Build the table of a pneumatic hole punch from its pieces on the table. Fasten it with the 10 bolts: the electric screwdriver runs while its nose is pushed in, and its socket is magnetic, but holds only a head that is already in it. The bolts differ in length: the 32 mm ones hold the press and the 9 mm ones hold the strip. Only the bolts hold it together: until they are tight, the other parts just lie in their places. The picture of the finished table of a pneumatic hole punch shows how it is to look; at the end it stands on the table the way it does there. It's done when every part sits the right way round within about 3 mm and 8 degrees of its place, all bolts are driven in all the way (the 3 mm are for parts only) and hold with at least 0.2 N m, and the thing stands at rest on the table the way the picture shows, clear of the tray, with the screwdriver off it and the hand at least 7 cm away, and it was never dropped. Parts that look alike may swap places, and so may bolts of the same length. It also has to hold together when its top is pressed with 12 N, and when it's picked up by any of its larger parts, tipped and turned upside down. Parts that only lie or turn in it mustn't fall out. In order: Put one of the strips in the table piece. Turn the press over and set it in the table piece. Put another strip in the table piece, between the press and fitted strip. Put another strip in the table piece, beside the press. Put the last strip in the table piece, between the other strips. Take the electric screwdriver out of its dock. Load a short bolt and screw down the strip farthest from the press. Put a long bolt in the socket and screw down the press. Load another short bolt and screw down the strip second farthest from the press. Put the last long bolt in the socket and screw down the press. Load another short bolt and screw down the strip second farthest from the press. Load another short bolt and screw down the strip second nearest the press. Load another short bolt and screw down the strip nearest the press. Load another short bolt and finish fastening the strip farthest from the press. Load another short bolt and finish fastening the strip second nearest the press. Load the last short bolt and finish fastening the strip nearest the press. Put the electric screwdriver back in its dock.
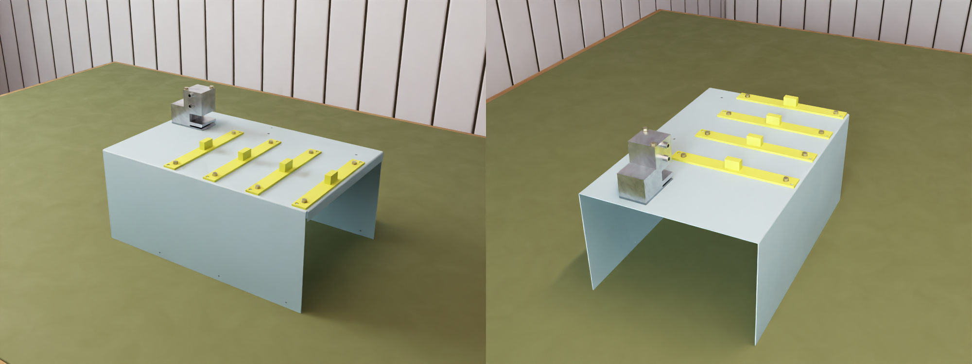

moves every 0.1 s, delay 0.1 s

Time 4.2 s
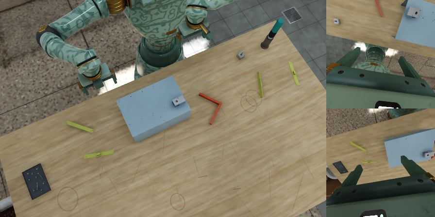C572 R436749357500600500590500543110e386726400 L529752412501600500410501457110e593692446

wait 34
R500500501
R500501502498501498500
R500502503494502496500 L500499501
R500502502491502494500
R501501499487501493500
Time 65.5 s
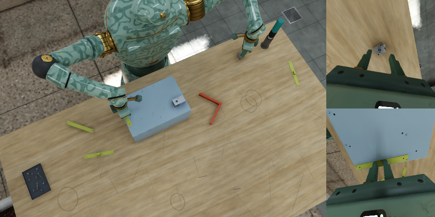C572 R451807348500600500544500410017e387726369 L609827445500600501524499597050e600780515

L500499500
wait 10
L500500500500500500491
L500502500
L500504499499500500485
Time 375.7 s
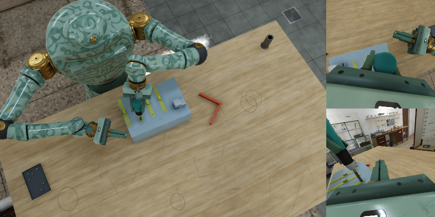C572 R459786315599503483483501401002e336761318 L472771339496585448400501509033e534752397

hold
L500500501
hold
hold
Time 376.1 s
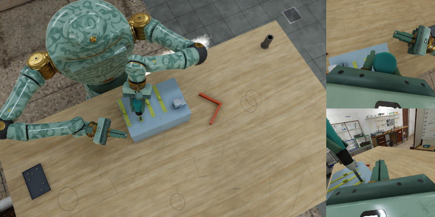C572 R458786315599503483483501401002e336761318 L471771339496585447400501509033e534752397

hold
hold
hold
hold
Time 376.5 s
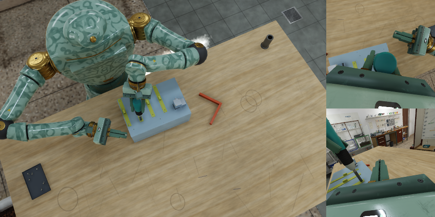C572 R458786315599503483483501401002e336761318 L471771339496585447400501509033e534752397

hold
hold
hold
hold
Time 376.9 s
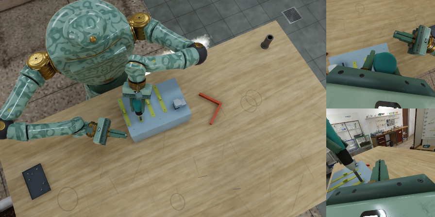C572 R458786315599503483483501401002e336761318 L471771339496585448400501509033e534752397

hold
hold
hold
hold
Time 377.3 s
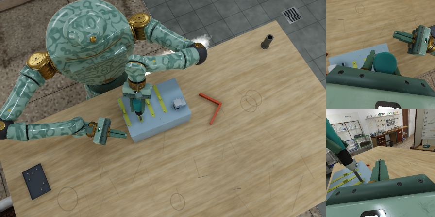C572 R458786315599503483483500401002e336761318 L471771339496585447400501509033e534752397

hold
hold
hold
hold
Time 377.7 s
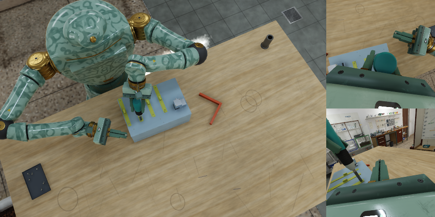C572 R458786315599503483483501401002e336761318 L472771339496585447400501508033e534752397

hold
hold
hold
hold
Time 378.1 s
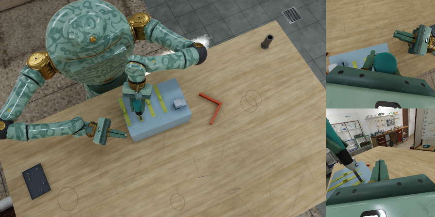C572 R458786315599503483483500401002e336761318 L471771339497585448400501509033e534752397

L501499499
hold
hold
hold
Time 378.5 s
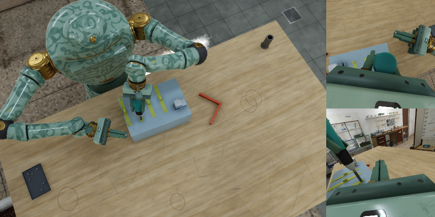C572 R458786315599503483483500401002e336761318 L472771339496586448400501509033e534752397

hold
hold
L500500500
hold
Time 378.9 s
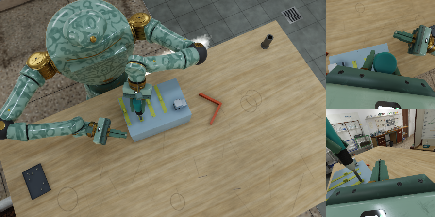C572 R458786315599503483483500401002e336761318 L472771339496585448400501509033e534752397

hold
L500499500
hold
hold
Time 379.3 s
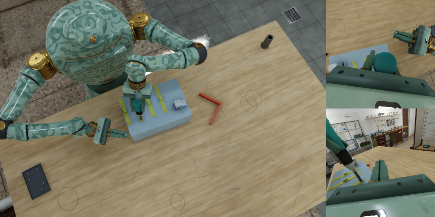C572 R458786315599503483483501401002e336761318 L472771339497585448400501508033e534752397

hold
hold
hold
hold
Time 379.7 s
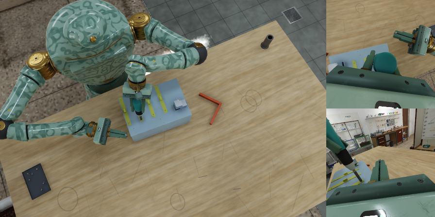C572 R458786315599503483483501401002e336761318 L472771339496585448400501509033e534752397

hold
hold
hold
hold
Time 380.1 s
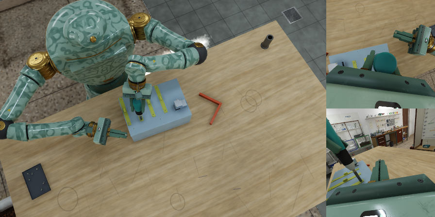C572 R458786315599503483483500401002e336761318 L472771339497585448400501509033e534752397

hold
hold
hold
hold
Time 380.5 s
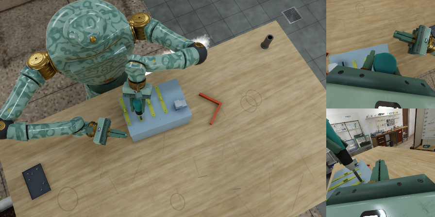C572 R458786315599503483483501401002e336761318 L472771339497585448400501509033e534752397

hold
L500499500502498500500
L500499500501496501500
L500500501500495501500
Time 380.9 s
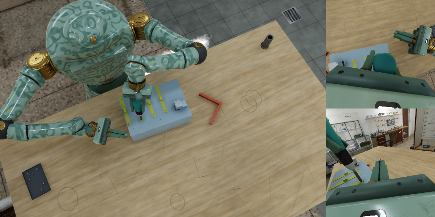C572 R459786315599503483483500401002e336761318 L472771339498586449400501507033e533751397

L500498501501495501500e498497498
L500498501502495501500
L500498501502495501500
L500497501501496501500
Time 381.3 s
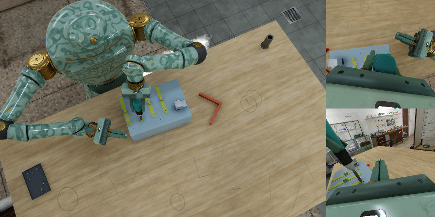C572 R458786315599503483483501401002e336761318 L472771339501586448400501499033e533749396

L500498500500496500500
L500497501
hold
L500497502
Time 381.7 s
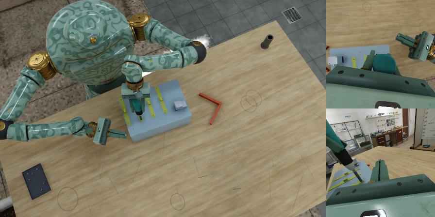C572 R458786315599503483483501401002e336761318 L472770339503585448400500495033e532748396

hold
hold
hold
hold
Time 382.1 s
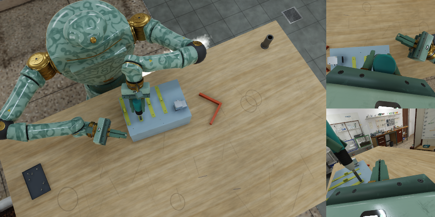C572 R458786315599503483483501401002e336761318 L472770339503586448400500495033e532748396

hold
hold
hold
L500499501
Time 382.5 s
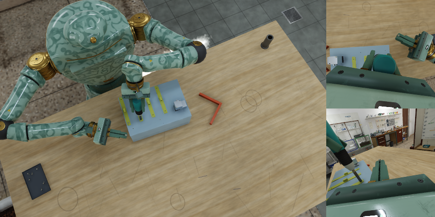C572 R458786315599503483483501401002e336761318 L472770339503586449400500495033e532748397

L500498502
L501498502
hold
hold
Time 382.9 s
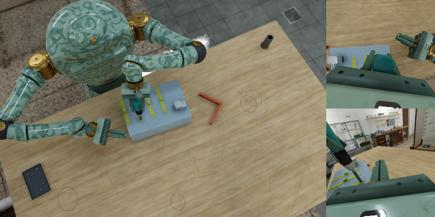C572 R458786315599503483483501401002e336761318 L472770339503586448400500495033e532748397

hold
hold
hold
hold
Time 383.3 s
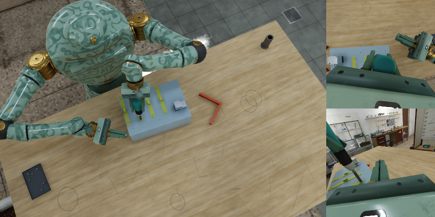C572 R458786315599503483483501401002e336761318 L472770339502585448400500495033e532748397

hold
hold
hold
hold
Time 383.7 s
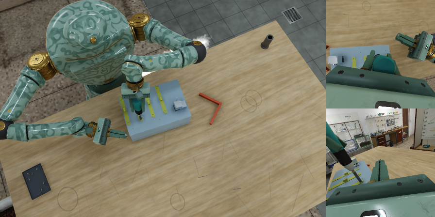C572 R458786315599503483483501401002e336761318 L472770339503586448400500495033e532748397

L501500501
L501499501
hold
hold
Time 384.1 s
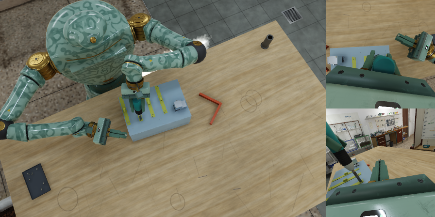C572 R458786315599503483483501401002e336761318 L472770339503585448400500495032e532748397

hold
hold
hold
hold
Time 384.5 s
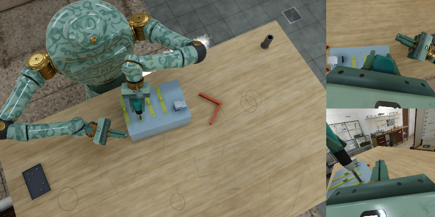C572 R458786315599503483483501401002e336761318 L472770339503585448400500495032e532748397

hold
hold
hold
hold
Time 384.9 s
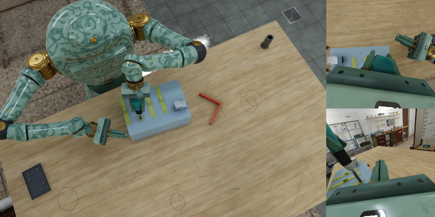C572 R458786315599503483483501401002e336761318 L472770339503585448400500495033e532748397

hold
hold
hold
hold
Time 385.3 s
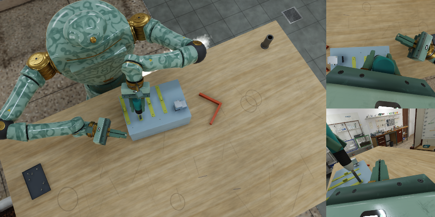C572 R458786315599503483483501401002e336761318 L472770339503585448400500495033e532748397

hold
hold
hold
hold
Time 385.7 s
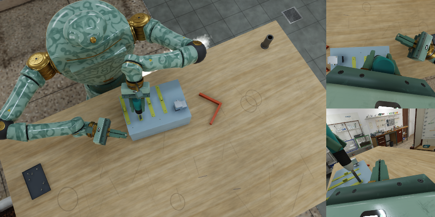C572 R458786315599503483483501401002e336761318 L472770339503585448400500495033e532747397

hold
hold
hold
hold
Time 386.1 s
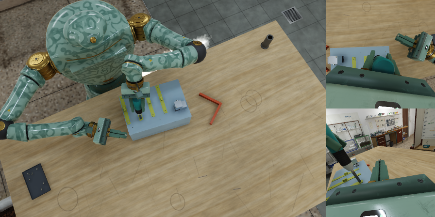C572 R458786315599503483483501401002e336761318 L472770339503586449400500495033e532747397

hold
hold
hold
hold
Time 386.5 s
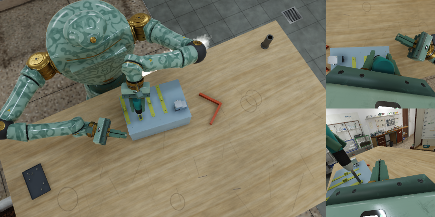C572 R458786315599503483483501401002e336761318 L472770339503585448400500495033e532747397

L501500501502500500500
hold
hold
hold
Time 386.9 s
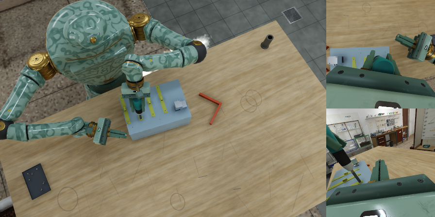C572 R458786315599503483483501401002e336761318 L472770339503585447400500495032e533748397

hold
hold
L500501502
hold
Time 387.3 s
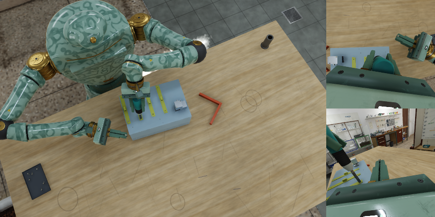C572 R458786315599503483483501401002e336761318 L472769339503585448400500495033e532747397

hold
hold
hold
hold
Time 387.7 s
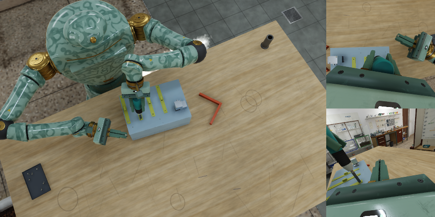C572 R458786315599503483483501401002e336761318 L472770339503585448400500495033e532747397

hold
hold
hold
hold
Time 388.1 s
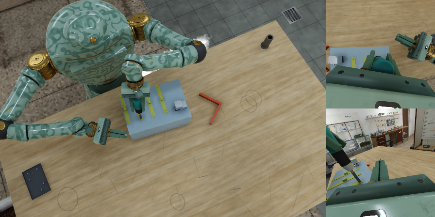C572 R458786315599503483483501401002e336761318 L472770339503585448400500495033e532747397

hold
hold
hold
hold
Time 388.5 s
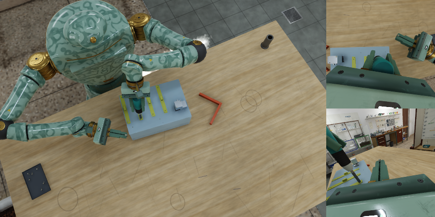C572 R458786315599503483483501401002e336761318 L472770339503585448400500495033e532747397

L500502500
L500501501
hold
hold
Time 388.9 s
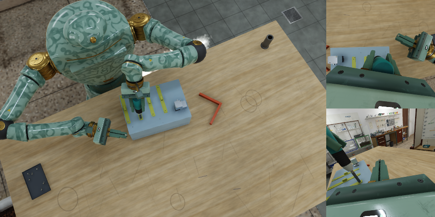C572 R458786315599503483483501401002e336761318 L472770339503586448400500495033e532747397

hold
hold
L500502501
L500501501
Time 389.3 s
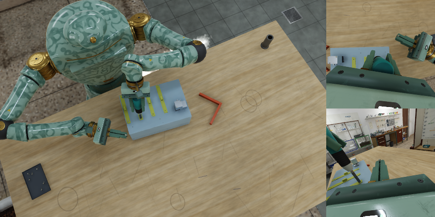C572 R458786315599503483483501401002e336761318 L472770339503585448400500495033e532747397

hold
hold
L500502501
hold
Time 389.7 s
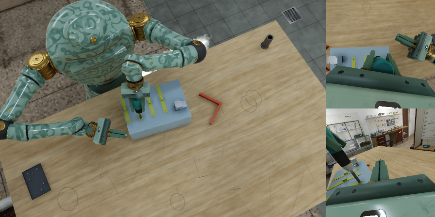C572 R458786315599503483483501401002e336761318 L472770339503585448400500495033e532747397

L500500501
hold
hold
hold
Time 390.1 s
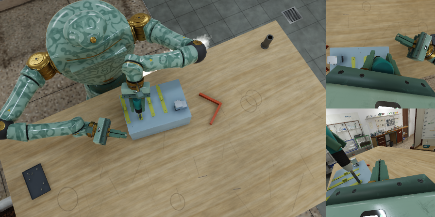C572 R459786315599503483483501401002e336761318 L472769339502586448400499495033e532747397

hold
L500501499502500499500
L500501497503500499500
L498500496504500498500
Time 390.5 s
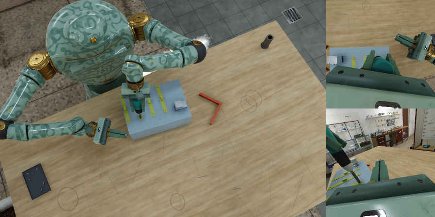C572 R458786315599503483483501401002e336761318 L472770338502586450400499494033e532747396

L497500497504500498500
L498501498504500498500
L498504498
hold
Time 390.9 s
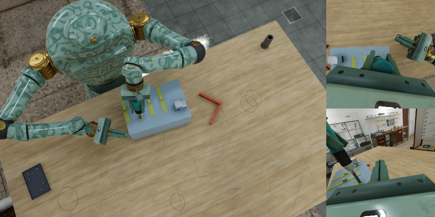C572 R459786315599503483483500401002e336761318 L472769338502587451400499494033e531746395

L499505499
L499505499
L498505499
hold
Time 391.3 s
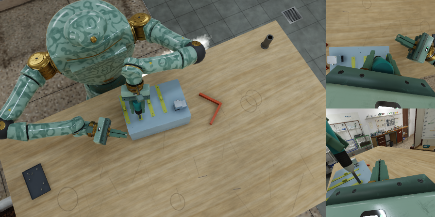C572 R459786315599503483483500401002e336761318 L472770338502588452400499493033e531747395

L498505498
hold
hold
hold
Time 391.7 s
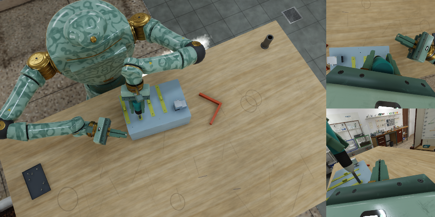C572 R459785316599503483483500401002e336761318 L472770338502588452400499494033e531747395

hold
hold
hold
hold
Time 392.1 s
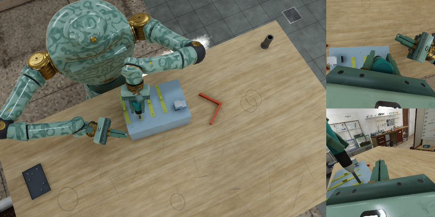C572 R459785316599503483483500401002e336761318 L472770338502588452400499494033e531747395

hold
hold
hold
hold
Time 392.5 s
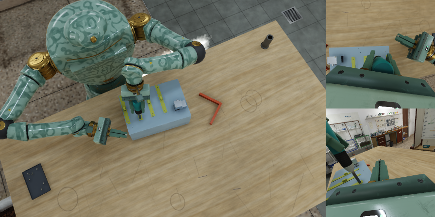C572 R459785316599503483483500401002e336761318 L472770338502588452400499495033e531747395

hold
hold
hold
hold
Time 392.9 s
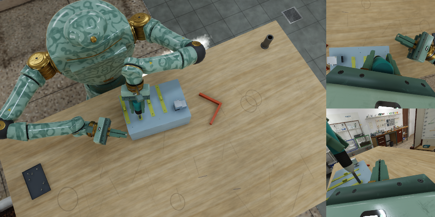C572 R459785316599503483483500401002e336761318 L472770338502588452400499495033e531747395

hold
hold
hold
hold
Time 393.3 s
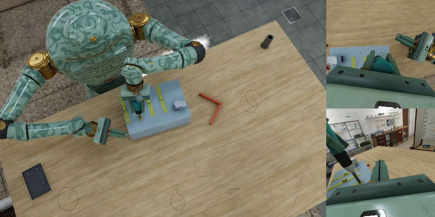C572 R459785316599503483483500401002e336761318 L472770338502588452400499495033e531747395

hold
hold
hold
hold
